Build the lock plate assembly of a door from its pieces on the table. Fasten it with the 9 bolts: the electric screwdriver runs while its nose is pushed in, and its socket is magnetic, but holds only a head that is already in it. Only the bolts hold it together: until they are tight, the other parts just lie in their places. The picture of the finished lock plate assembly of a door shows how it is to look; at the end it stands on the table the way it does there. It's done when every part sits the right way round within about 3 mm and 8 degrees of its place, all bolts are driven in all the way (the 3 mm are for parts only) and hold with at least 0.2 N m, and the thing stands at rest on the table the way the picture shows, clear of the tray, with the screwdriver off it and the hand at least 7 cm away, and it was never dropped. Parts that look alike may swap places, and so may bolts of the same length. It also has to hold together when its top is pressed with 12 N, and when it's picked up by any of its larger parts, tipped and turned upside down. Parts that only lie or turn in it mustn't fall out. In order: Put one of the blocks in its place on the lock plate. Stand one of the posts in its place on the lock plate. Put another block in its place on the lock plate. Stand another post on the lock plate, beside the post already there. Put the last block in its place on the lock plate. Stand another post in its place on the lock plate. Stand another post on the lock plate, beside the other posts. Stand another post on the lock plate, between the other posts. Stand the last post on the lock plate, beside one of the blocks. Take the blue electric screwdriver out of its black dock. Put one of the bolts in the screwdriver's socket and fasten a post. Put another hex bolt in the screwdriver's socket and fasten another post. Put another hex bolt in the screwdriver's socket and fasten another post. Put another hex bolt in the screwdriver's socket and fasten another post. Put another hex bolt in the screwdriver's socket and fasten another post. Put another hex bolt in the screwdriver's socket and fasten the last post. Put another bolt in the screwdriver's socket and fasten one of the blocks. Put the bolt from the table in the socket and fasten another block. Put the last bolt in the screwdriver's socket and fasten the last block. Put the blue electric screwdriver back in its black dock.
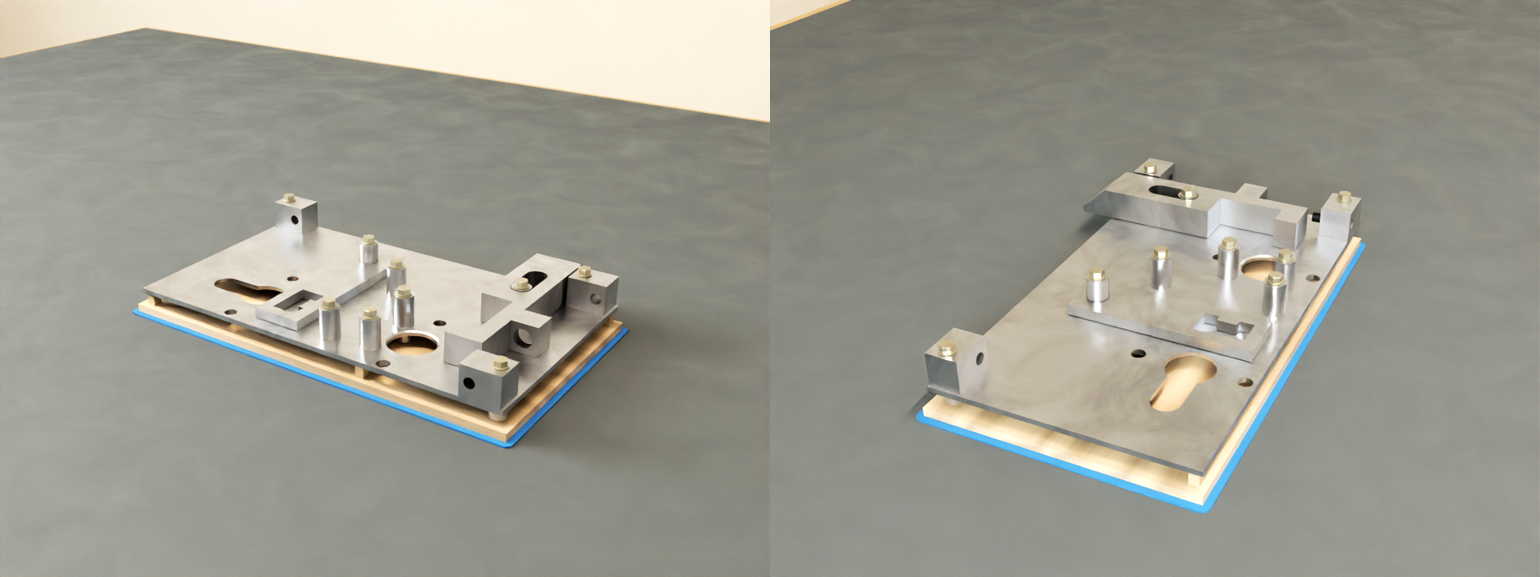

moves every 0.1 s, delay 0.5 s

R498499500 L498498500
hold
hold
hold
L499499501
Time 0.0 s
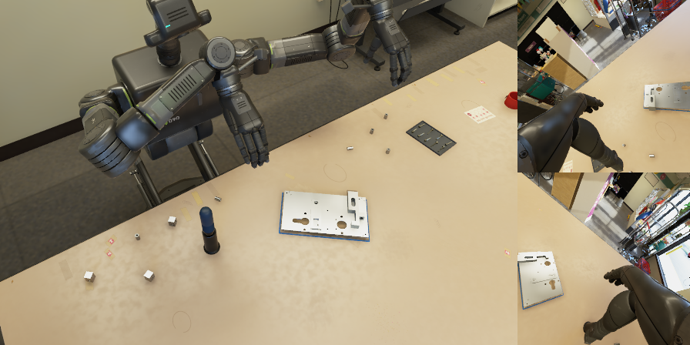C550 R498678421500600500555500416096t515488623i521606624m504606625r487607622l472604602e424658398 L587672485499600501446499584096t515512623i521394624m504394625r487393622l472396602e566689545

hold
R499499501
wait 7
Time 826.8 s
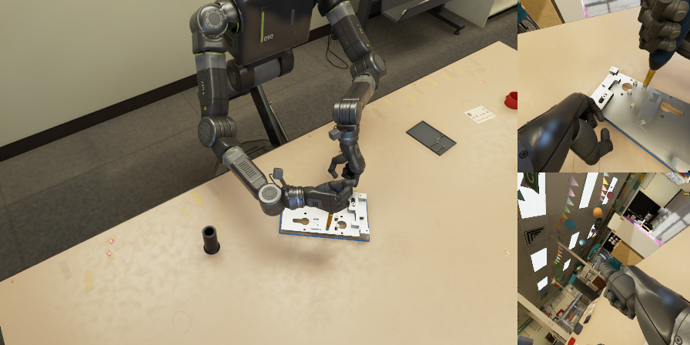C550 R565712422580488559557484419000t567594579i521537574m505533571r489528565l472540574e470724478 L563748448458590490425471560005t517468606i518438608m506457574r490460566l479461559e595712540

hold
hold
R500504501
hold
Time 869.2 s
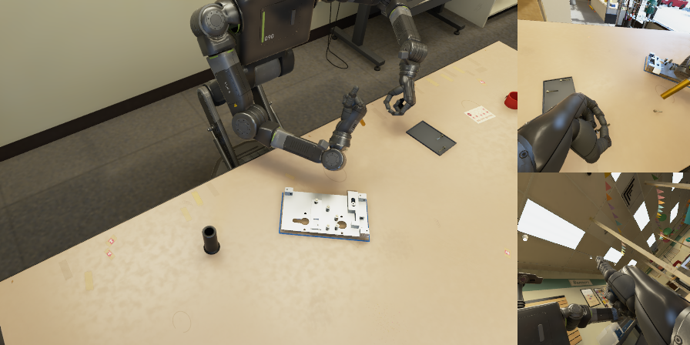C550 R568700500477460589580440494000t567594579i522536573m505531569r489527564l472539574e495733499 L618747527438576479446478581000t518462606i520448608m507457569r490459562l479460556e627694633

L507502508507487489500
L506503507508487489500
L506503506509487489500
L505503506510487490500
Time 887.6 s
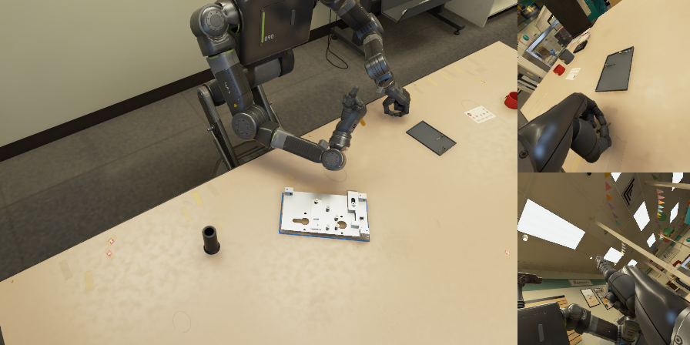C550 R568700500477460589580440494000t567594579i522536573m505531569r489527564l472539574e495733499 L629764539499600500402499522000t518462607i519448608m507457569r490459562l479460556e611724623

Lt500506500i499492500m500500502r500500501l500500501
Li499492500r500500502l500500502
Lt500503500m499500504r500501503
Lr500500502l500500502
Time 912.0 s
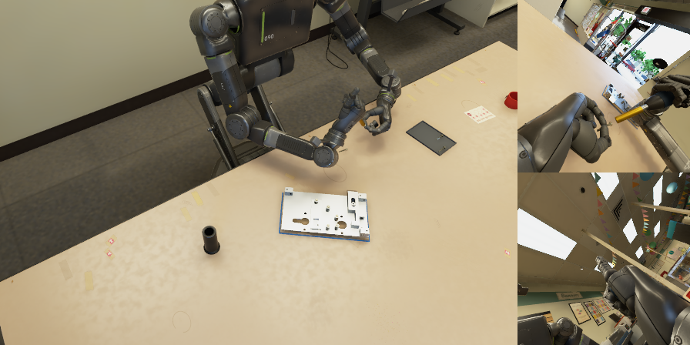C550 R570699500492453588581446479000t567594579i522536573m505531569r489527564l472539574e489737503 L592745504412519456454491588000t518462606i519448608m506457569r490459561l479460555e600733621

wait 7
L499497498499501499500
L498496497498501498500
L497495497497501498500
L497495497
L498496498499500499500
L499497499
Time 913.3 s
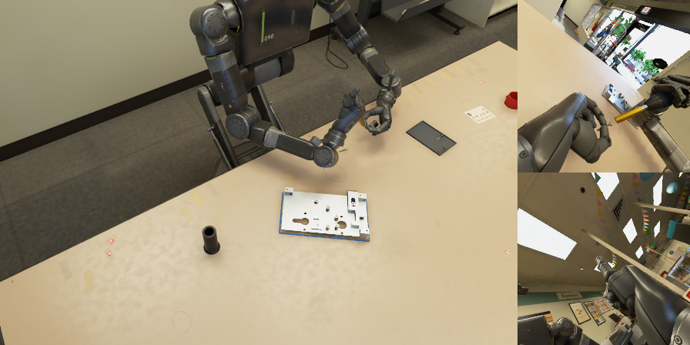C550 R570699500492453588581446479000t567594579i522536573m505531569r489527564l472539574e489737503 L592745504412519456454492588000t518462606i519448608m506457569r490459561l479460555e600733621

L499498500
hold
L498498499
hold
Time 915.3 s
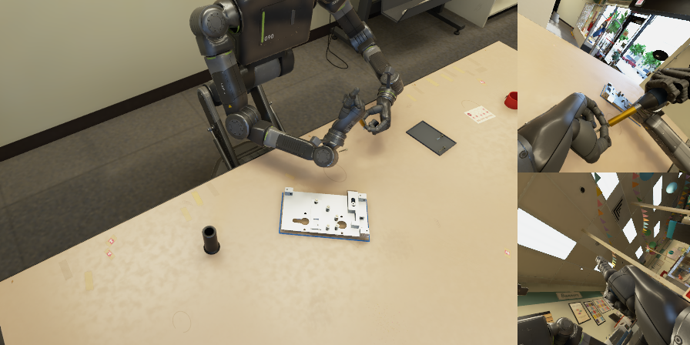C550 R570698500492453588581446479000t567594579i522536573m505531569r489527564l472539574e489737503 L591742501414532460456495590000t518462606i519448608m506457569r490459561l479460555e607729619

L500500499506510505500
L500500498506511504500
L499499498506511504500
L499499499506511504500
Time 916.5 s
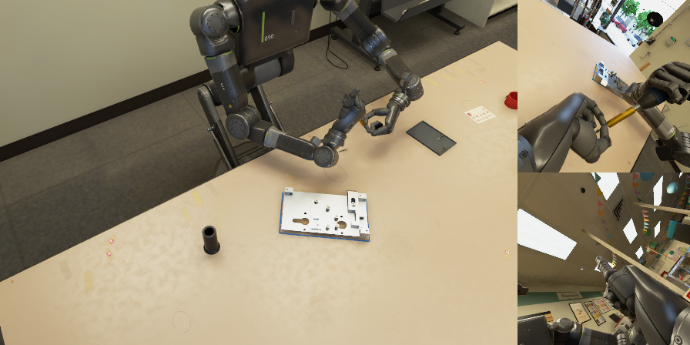C550 R570698500492453588581445478000t567594579i522536573m505531569r489527564l472539574e489737503 L591741502405529494486475596000t518462606i519448608m506457569r490459561l479460555e615726604

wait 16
Li500503498
hold
hold
hold
hold
hold
hold
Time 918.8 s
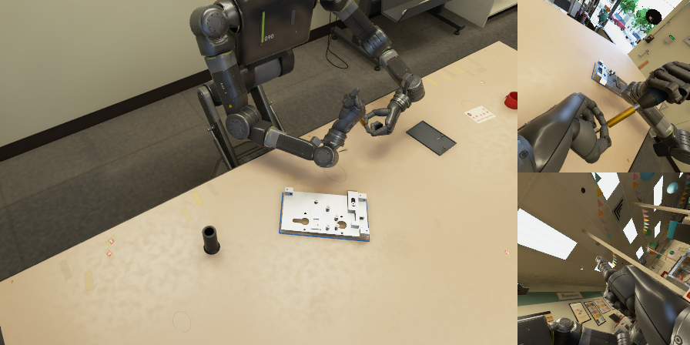C550 R570699500491453588581445478000t567594579i522536573m505531569r489527564l472539574e490737503 L591741502404529495488475596000t518462606i519448608m506457569r490459561l479460555e615726604

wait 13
L498499500t500499500i500502499
Lt500499500i500501500
Lt500501500i500499500
Lt500502500i500498500
Lt500503500i500497500
Lt500506500i499492500m500500501r500500501l500501501
Li499492500m500500502r500500502l500500502
Lt500502500m500500502r500501503l500500502
Lm500500502r500501503l500500502
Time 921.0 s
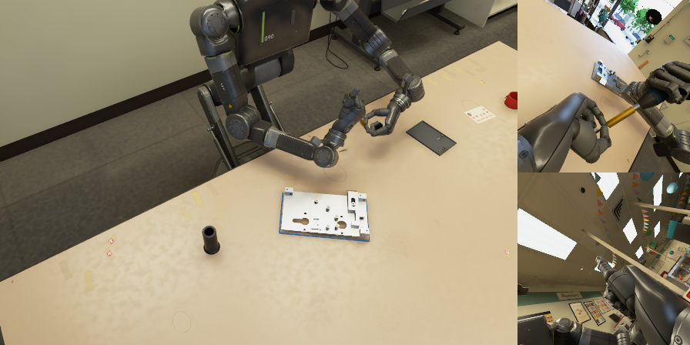C550 R570699500492453588581446479000t567594579i522536573m505531569r489527564l472539574e489737503 L590741502404529495488475596000t518463607i519448608m506457569r490459561l479460555e615726603

Lm500500502r500500502
L500498501m500500502r500500502
L503498501m500500502l500500501
L507498502
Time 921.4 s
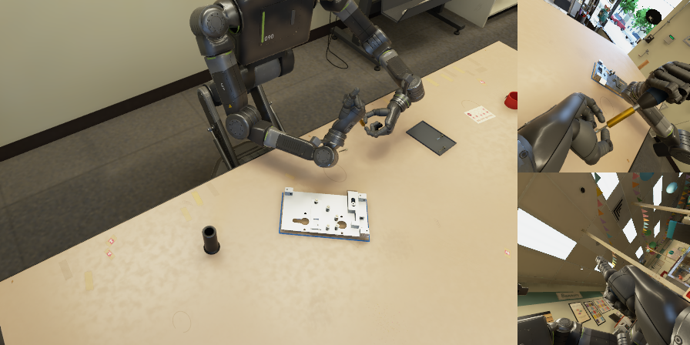C550 R570699500492453588581446479000t567594579i522536573m505531569r489527564l472539574e489737503 L590741502404529495488475596005t517468607i518440608m506457571r490459563l479460557e615726603

L511499502l501501501
R498498498 L510500499501500498500
R498497492499501501500 L502499490501499494500
R496496484499503502500e494496489 L494498481502497489500
R495495477498505503500 L490498475503496485500
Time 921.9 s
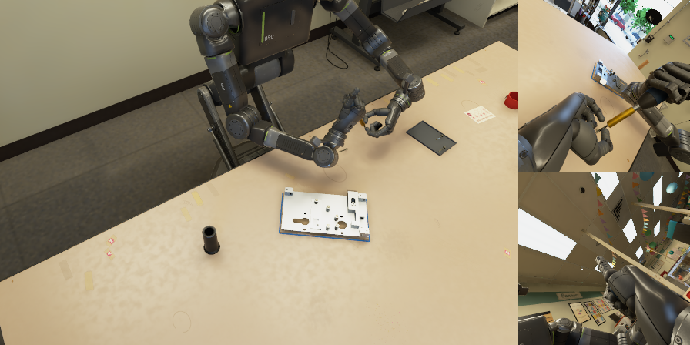C550 R570699500492453588581446479000t567594579i522536573m505531569r489527564l472539574e489737503 L591741502404529495488475596005t517468607i518439608m506457574r490460566l478460559e615726603

R495495470497507504500 L490498474504496482500
R496494464496509505500 L491498476505496481500
R498493460496511507500 L492498478505495482500
R500493458496513509500 L492498480505495482500
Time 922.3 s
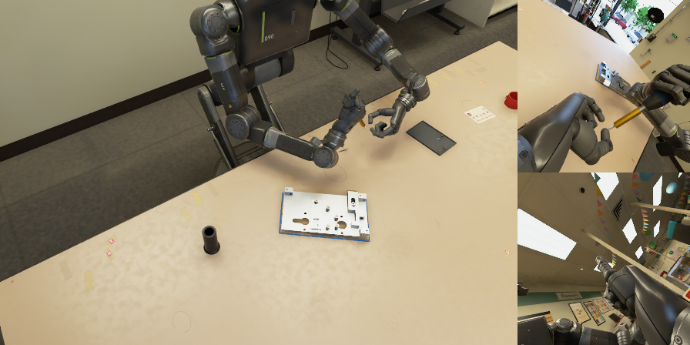C550 R570698498493453588582447478000t567594579i522536573m505531569r489527564l472539574e488737501 L594742500406534495486475596005t517468607i518439608m506457574r490460566l479461559e617724600

R502493459495514510500 L492500481506495482500
R504494462495514510500e488488479 L493501481507496483500
R506494465496513510500 L494503481508496483500
R508496467496513511500 L493503479508495483500
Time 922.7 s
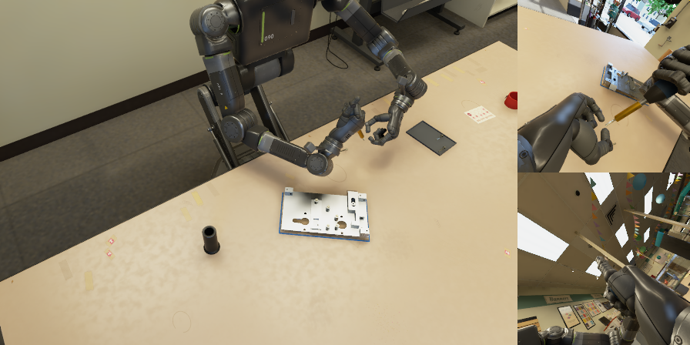C550 R569697484506457590582451471000t567594579i522536573m505531569r489527564l472539574e485733494 L591742489418557493474474593005t517468607i518438608m506457574r490460566l479461559e620720592

R510497469496514511500 L493504477508495483500
R511499470497514512500 L491506475509496483500
R513501472497514512500 L490509474508496485500
R514503474498513512500 L489512475506497489500e484492464
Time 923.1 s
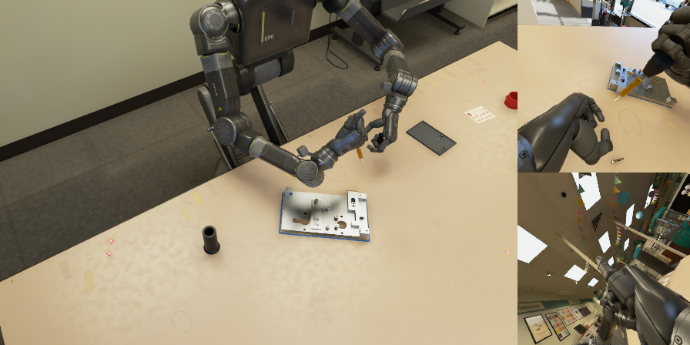C550 R571695469527464589582460459000t567594579i522536573m505531569r489527564l472539574e481730487 L589743482433574494463474589005t517468607i518438608m506457574r490460566l479461559e620718584

R513506478498512512500 L491514478504498494500
R512509483498510510500e495491491 L493512482502499497500
R509512489499507507500 L495509489
R505513495499504504500 L497504495
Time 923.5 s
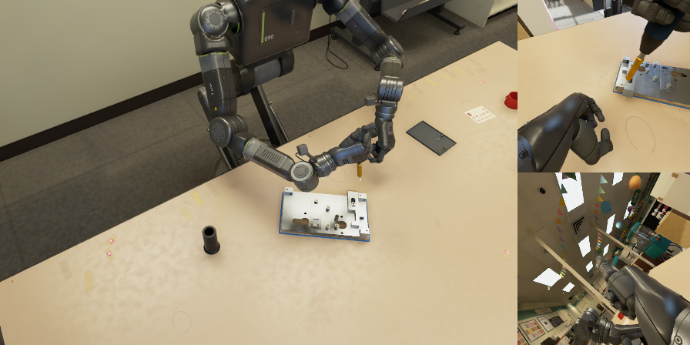C550 R577695453551475582578472443000t567594579i522536573m505531569r489527564l472539574e478724480 L587747470455589501449474582005t517468607i518438608m506457574r490460566l479461559e615715563

R502510501i500500495
R500505502499501501500
hold
hold
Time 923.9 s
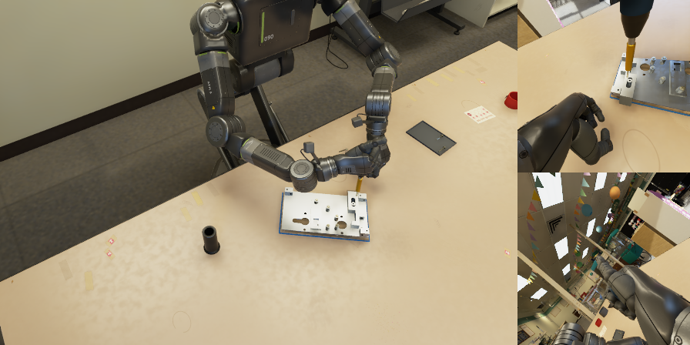C550 R583700443566485573571482432000t567594579i522536573m505531569r489527564l472539574e477721477 L584753462462593505445473579005t517468607i518438608m506457574r490460566l479461559e610714554

hold
hold
R500498502
hold
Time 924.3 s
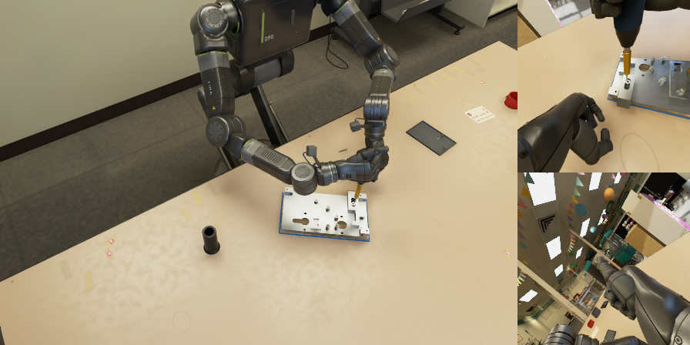C550 R584704443569487572570484430000t567594579i522535573m505531569r489527564l472539574e477722477 L583753461463593505445474579005t517468607i518438608m506457574r490460566l479461559e609714554

hold
hold
hold
hold
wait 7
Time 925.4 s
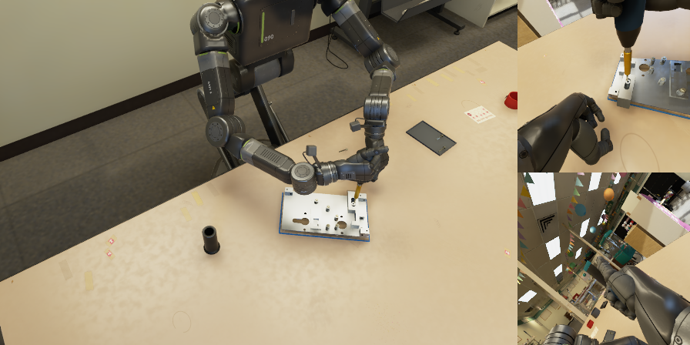C550 R584704443569487572570484430000t567594579i522535573m505531569r489527564l472539574e477722477 L583753461463593505445474579005t517468607i518438608m506457574r490460566l479461559e609714554

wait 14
R499500501
R497502501
R497503501
R498502501
R500501501
R500501502
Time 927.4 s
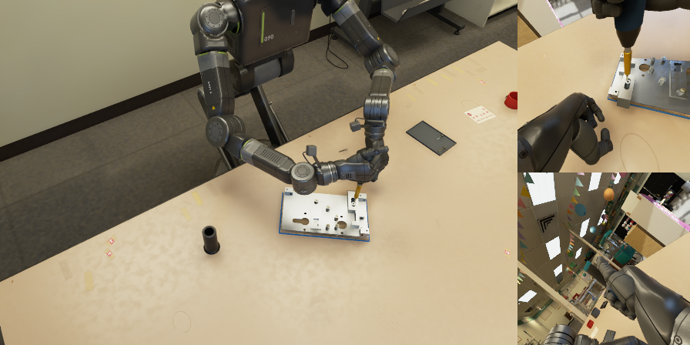C550 R584704443569487572570484430000t567594579i522535573m505531569r489527564l472539574e477722477 L583753461463593505445474579005t517468607i518438608m506457574r490460566l479461559e609714554

hold
R500501501
hold
hold
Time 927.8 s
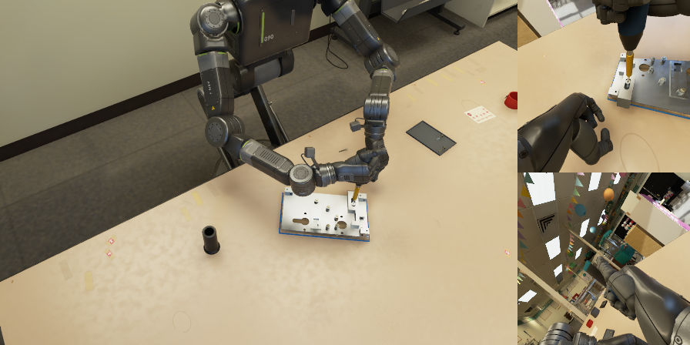C550 R583705442569487572570484430000t567594579i522535573m505531569r489527564l472539574e477722478 L583753461463593505445474579005t517468607i518438608m506457574r490460566l479461559e609714554

hold
hold
hold
hold
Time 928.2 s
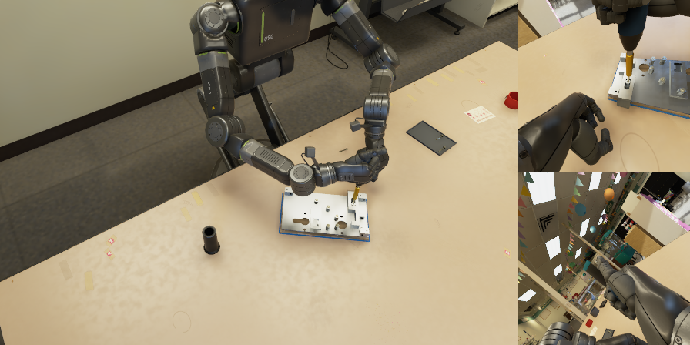C550 R583705443569488572570483430000t567594579i522535573m505531569r489527564l472539574e477722478 L583753461463593505445474579005t517468607i518438608m506457574r490460566l479461559e609714554

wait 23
R499499501
R499496501
hold
R500496502r500502495
L500498501
hold
hold
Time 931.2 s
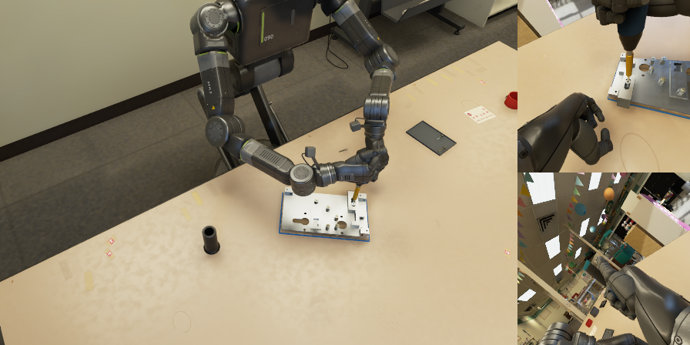C550 R583705443569488572570484430000t567594579i522535573m505531569r489527564l472539574e476722478 L583753461463593505445474579005t517468607i518438608m506457574r490460566l479461559e609714554

R500499501
hold
R500500501
R500500501
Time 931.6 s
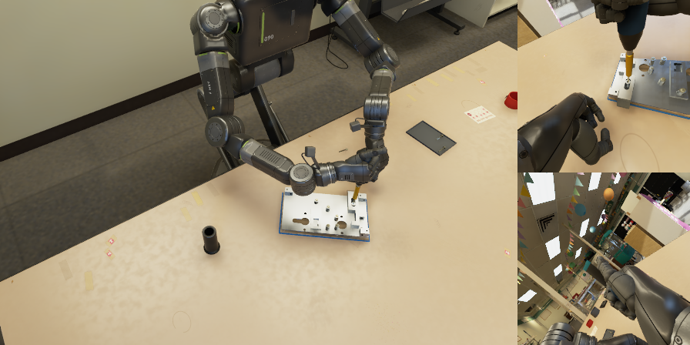C550 R583705443569488572570484430000t567594579i522535573m505531569r489527563l472539574e476722478 L583753461463593505445474579005t517468607i518438608m506457574r490460566l479461559e609714554

R500501501
hold
R499500501
hold
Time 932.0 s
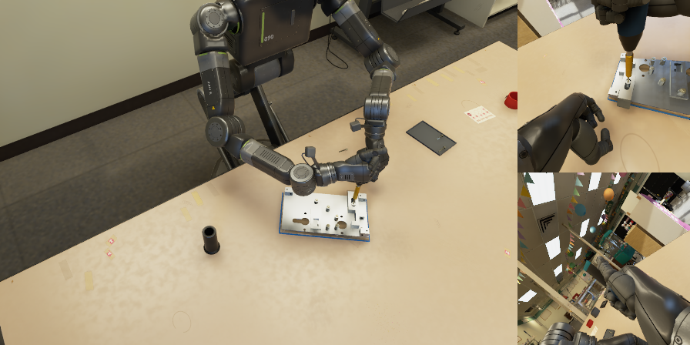C550 R584705443569487572570484430000t567594579i522535573m505531569r489527563l472539574e477723478 L583753461463593505445474579005t517468607i518438608m506457574r490460566l479461559e609714554

hold
hold
hold
hold
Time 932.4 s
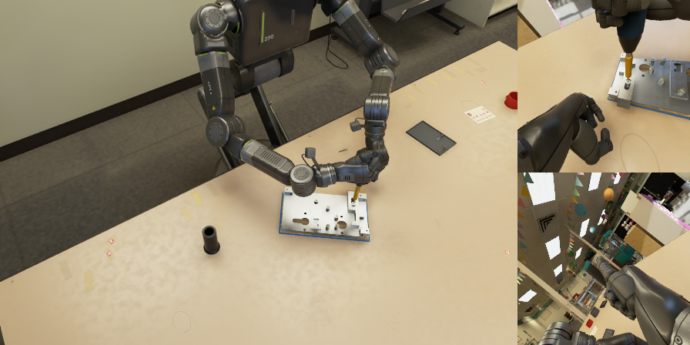C550 R584706443569487572570484430000t567594579i522535573m505531569r489527563l472539574e477723478 L583753461463593505445474579005t517468607i518438608m506457574r490460566l479461559e609714554

hold
hold
hold
hold
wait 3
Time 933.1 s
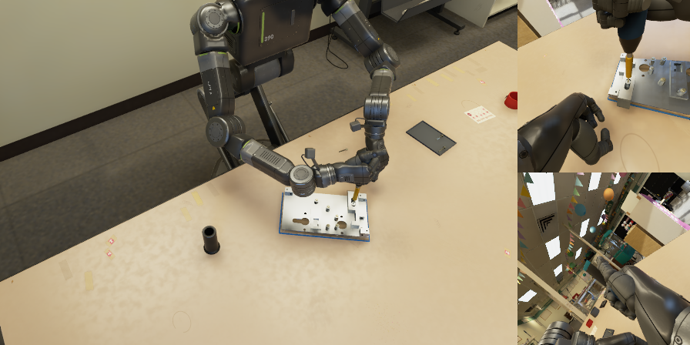C550 R583706443569487572570484430000t567594579i522535573m505531569r489527563l472539574e477723478 L583753461463593505445474579005t517468607i518438608m506457574r490460566l479461559e609714554

hold
hold
hold
hold
hold
Rr500502495
hold
hold
Rm500502493
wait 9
R500500501
R499502501
R499504500
R499505499
R500504499
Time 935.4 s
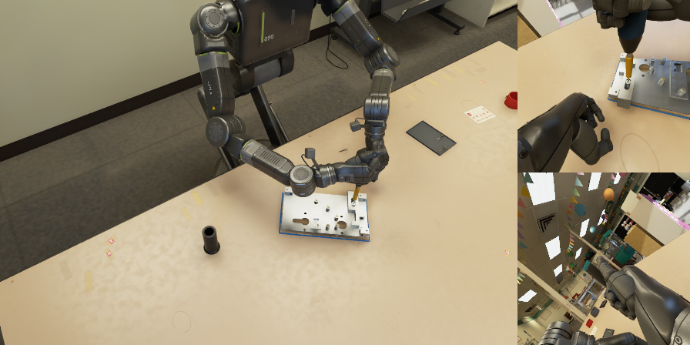C550 R583706443569487572570484430000t567594579i522535573m505531568r489527563l472539574e477723478 L583753461463593505445474579005t517468607i518438608m506457574r490460566l479461559e609714554

R500502499
R500501500i500500495
R500501501
R499501502
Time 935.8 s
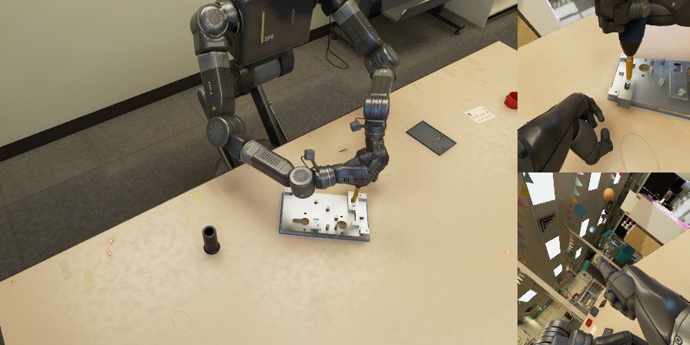C550 R583708442568487572570484430000t567594579i522535573m505531568r489527563l472539574e478723479 L583753461463593505445474579005t517468607i518438608m506457574r490460566l479461559e609714554

R499501502r500502495
hold
R500500501
hold
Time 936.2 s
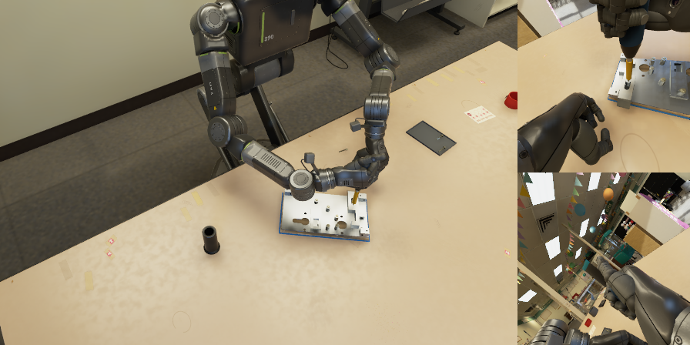C550 R583710442568487572570484430000t567594579i521535572m505531568r489527563l472539574e478723479 L583753461463593505445474579005t517468607i518438608m506457574r490460566l479461559e609714554

hold
R500499501
R500499501500500501500
hold
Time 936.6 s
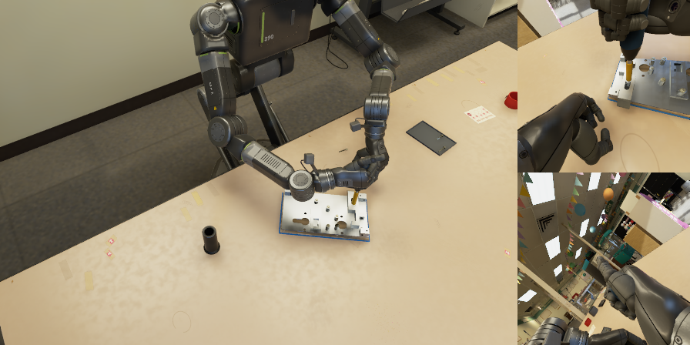C550 R583711442568487572570483430000t567594579i521535572m505531568r489527563l472539574e478723479 L583753461463593505445474579005t517468607i518438608m506457574r490460566l479461559e609714554

hold
hold
hold
hold
hold
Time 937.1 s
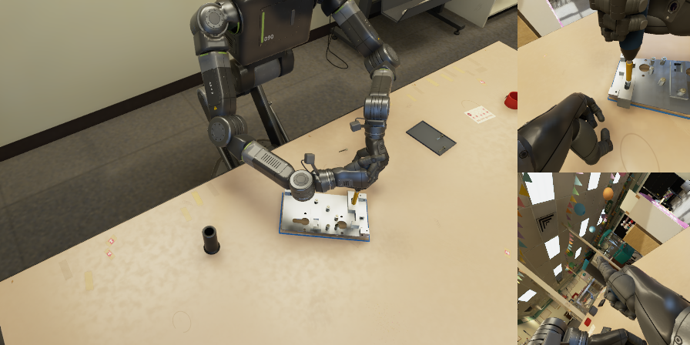C550 R584711442568488572570484430000t567594579i521535572m505531568r489527563l472539574e478723479 L583753461463593505445474579005t517468607i518438608m506457574r490460566l479461559e609714554

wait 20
R499500501
R499501501
R500503501
hold
R499503500
R499503500
R499504500
hold
hold
R499503500
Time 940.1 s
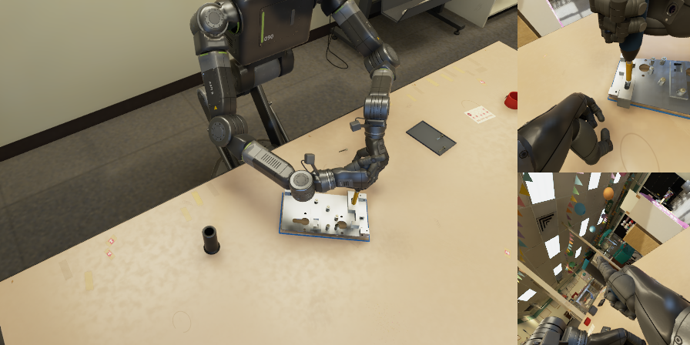C550 R584711442568488572570484431000t567594579i521535572m505531568r489527563l472539574e479723479 L583753461463593505445474579005t517468607i518438608m506457574r490460566l479461559e609714554

R499504500
hold
hold
R499504501
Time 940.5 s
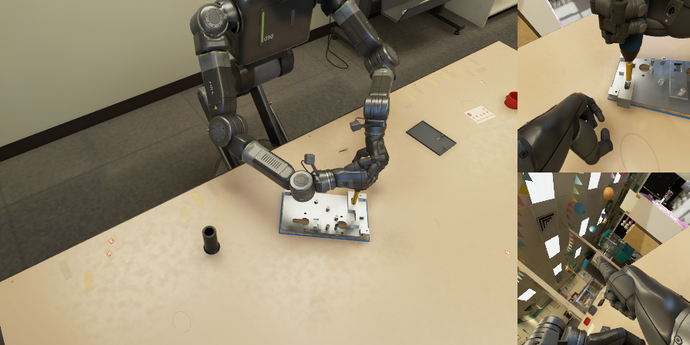C550 R584712442568488572570483431000t567594579i521535572m505531568r489527563l472539574e479723479 L583753461463593505445474579005t517468607i518438608m506457574r490460566l479461559e609714554

hold
hold
R499504500
hold
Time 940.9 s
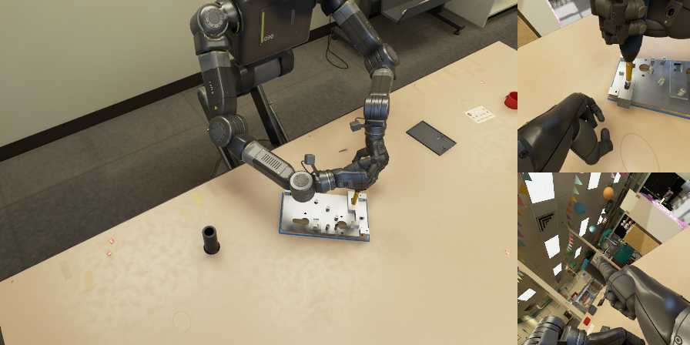C550 R584712442568488572570484431000t567594579i521535572m505531568r489527563l473539574e479723479 L583753461463593505445474579005t517468607i518438608m506457574r490460566l479461559e609714554

hold
hold
R499504500
hold
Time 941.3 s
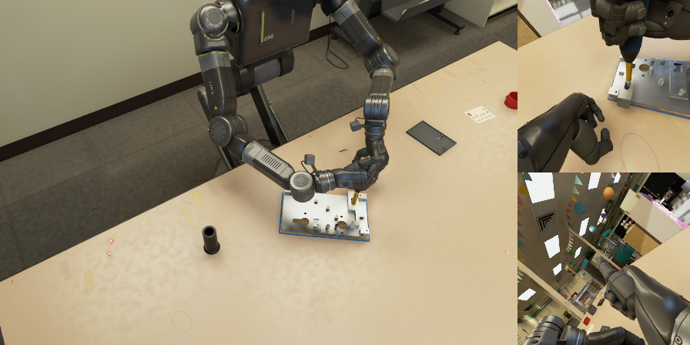C550 R584712442568488572570483431000t567594579i521535572m505531568r489527563l473539574e479723479 L583753461463593505445474579005t517468607i518438608m506457574r490460566l479461559e609714554

hold
R499504500
hold
hold
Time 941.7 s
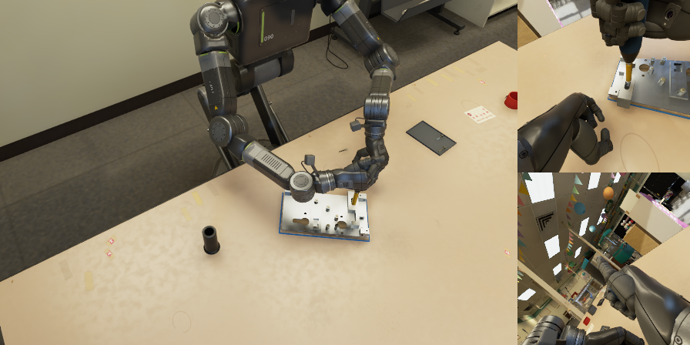C550 R584712442568488572570484431000t567594579i521535572m505531568r489527563l473539574e479723479 L583753461463593505445474579005t517468607i518438608m506457574r490460566l479461559e609714554

R499504501
hold
hold
R498504500
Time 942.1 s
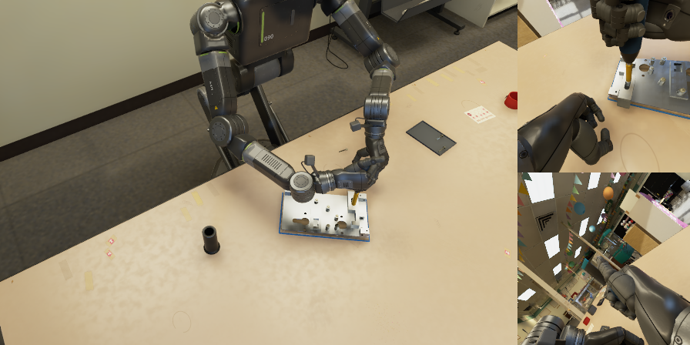C550 R584713442568488572570484431000t567594579i521535572m505531568r489527563l473539574e479723479 L583753461463593505445474579005t517468607i518438608m506457574r490460566l479461559e609714554

hold
hold
R499504500
hold
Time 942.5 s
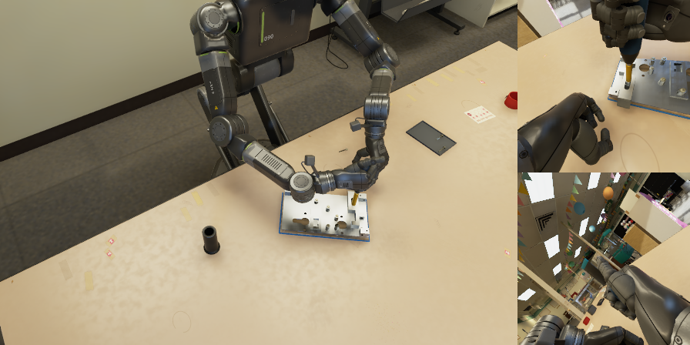C550 R584713442569488572570484431000t567594579i521535572m505531568r489527563l473539574e479723479 L583753461463593505445474579005t517468607i518438608m506457574r490460566l479461559e609714554

hold
hold
R498504500i500501495m500502493r500502495l500500497
hold
